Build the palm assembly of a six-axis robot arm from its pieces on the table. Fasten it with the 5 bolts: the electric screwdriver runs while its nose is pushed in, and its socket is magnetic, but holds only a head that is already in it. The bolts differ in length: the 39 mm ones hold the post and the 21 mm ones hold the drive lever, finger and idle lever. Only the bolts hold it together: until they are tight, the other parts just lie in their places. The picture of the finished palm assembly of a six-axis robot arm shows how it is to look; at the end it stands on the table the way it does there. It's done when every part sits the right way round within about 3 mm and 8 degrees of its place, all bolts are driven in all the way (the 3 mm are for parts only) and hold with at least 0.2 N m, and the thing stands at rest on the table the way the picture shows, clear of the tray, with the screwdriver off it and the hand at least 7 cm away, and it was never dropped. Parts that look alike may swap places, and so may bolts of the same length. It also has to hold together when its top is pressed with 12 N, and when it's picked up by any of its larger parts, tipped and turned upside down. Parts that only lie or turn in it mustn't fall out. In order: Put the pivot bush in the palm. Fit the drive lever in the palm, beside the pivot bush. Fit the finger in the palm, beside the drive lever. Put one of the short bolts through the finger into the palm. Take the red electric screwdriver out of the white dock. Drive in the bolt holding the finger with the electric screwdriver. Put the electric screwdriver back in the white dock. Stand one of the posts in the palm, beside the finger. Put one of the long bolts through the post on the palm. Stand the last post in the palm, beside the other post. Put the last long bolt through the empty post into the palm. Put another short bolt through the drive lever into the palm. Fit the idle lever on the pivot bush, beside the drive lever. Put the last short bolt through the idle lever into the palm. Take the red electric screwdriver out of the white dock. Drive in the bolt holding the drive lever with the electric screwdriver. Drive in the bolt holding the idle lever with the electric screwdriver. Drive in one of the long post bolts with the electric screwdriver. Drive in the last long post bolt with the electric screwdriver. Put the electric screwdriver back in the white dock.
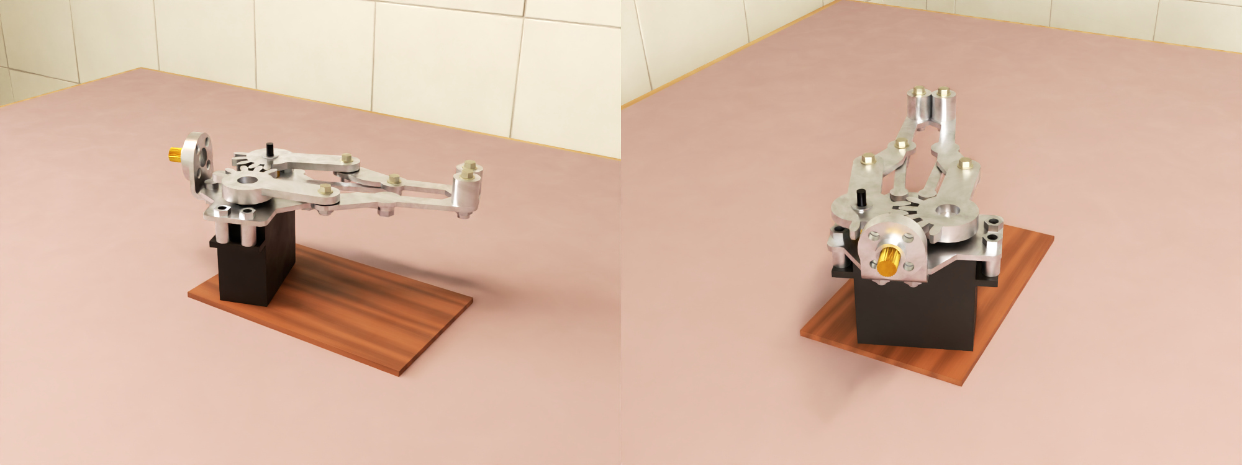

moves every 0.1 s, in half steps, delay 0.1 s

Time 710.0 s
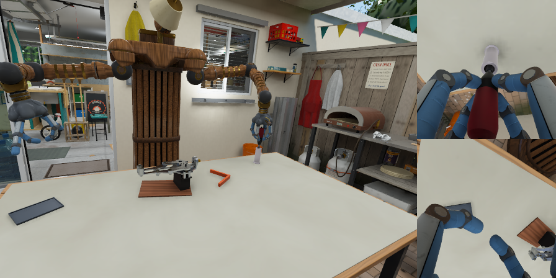C516 R330570460524597509596475509021t500480663i646500658m500521663r354500657e262501545 L596585589508598516441518421031t500526676i524498676m498476676r474502677e580471673

L498518500
L498512500
L499508502
L499508502e504502493
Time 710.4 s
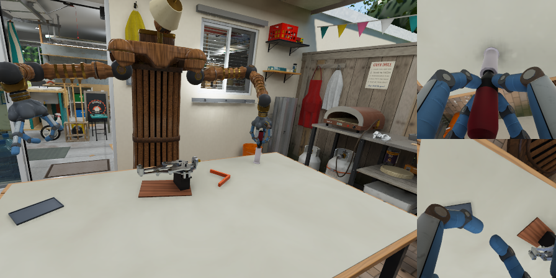C516 R330570460524597508596475509021t500480663i646500658m500521663r354500657e262501545 L596589589509598516441518421031t500526676i524498676m498476676r474502677e580475672

L499506502
L500504500
hold
L499500502t500488494i483501491m501517491r518499491
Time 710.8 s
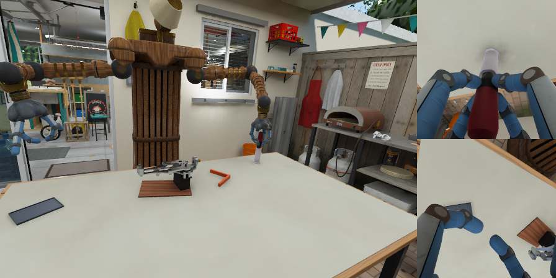C516 R330570460524597509596475509021t500480663i646500658m500521663r354500657e262501545 L596592590509598516441518421031t500526676i524498676m498476676r474502677e581475672

L499500502t500499499i498500499m500502499r502500499
Lt500501500i501500500m500499500r499500500
Lt500501500i501500500m500499500r499500500
Lt500501500i501500500m500499500r499500500
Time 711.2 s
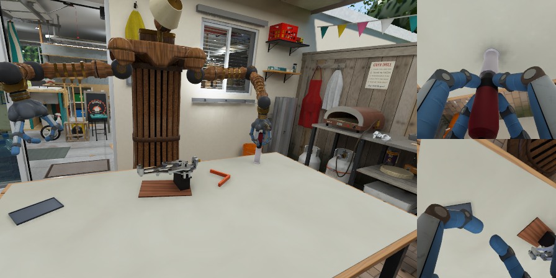C516 R330570460524597509596475509021t500480663i646500658m500521663r354500657e262500545 L596592590509598516441518421034t500527677i525498676m498474676r473502677e581476672

Lt500502499i502500499m500498499r498500499
Lt500510500i511501500m501490500r490499500
Lt500510502i513501502m502488502r489499501
Lt500508502r491499502
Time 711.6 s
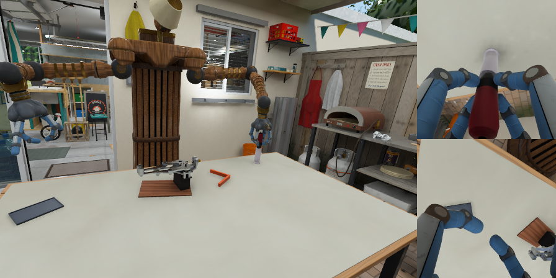C516 R330570460524597509596475509021t500480663i646500658m500521663r354500657e262500545 L596592589509598516441518421042t500532677i529499676m498470676r469502677e581476672

Lt500504501i506501502m501494502r495499501
hold
hold
hold
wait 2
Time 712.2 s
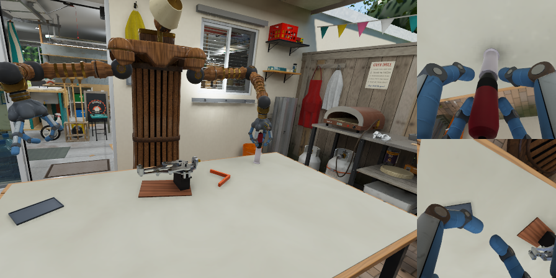C516 R330570460524597509596475509021t500480663i646500658m500521663r354500657e262500545 L596592590509598516441518421061t500540678i540500679m499460679r459500679e581476672

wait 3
L499496502
L498486500
L498470500
L499448502
L499430502e489454505
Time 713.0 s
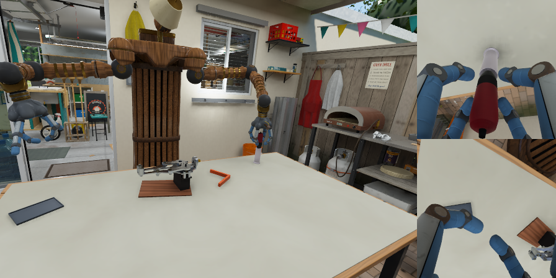C516 R330570460524597509596475509021t500480663i646500658m500521663r354500657e262500545 L596589589509598516441518421061t500540678i540500679m499460679r459500679e580474672

L498422500
L498424500
L500438500e492462500
L500460502
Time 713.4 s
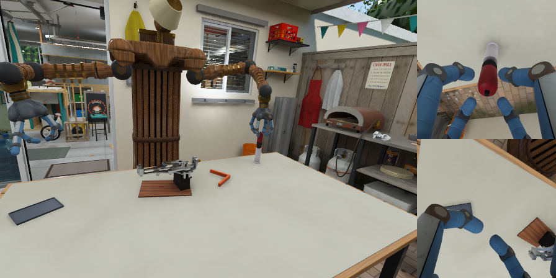C516 R329570460524597509596475509021t500480663i646500658m500521663r354500657e262501545 L596572589509598516441518421061t500540678i540500679m500460679r459500679e577464675

L500480502
hold
hold
hold
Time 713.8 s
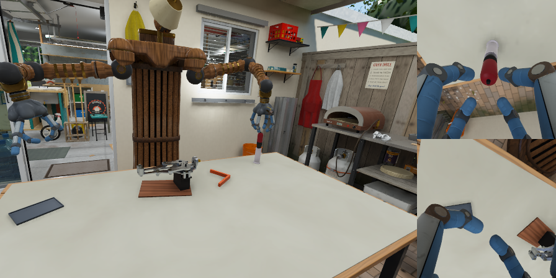C516 R330570460524597509596475509021t500480663i646500658m500521663r354500657e262501544 L596567589509598516441518421061t500540678i540500679m500460679r459500679e576460675

hold
L499498502
hold
hold
